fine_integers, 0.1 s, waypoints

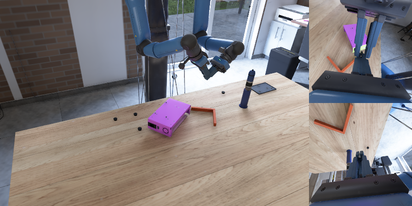R 419 59 978, -6 55 -83, -99 -11 0, 14. L 417 71 950, 9 -82 -57, -99 -11 0, 2. Base. Camera 1356 -606 1547, -77 31 -56, 37 93 0
41874,5895,97800,-19931,17914,6043,1417,41742,7081,95003,17411,-15643,9116,184,0,0,0

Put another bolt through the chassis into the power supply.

41855,5881,97679,-19929,17911,6038,1398,41714,7122,94996,17411,-15642,9116,0,10,-49,-2
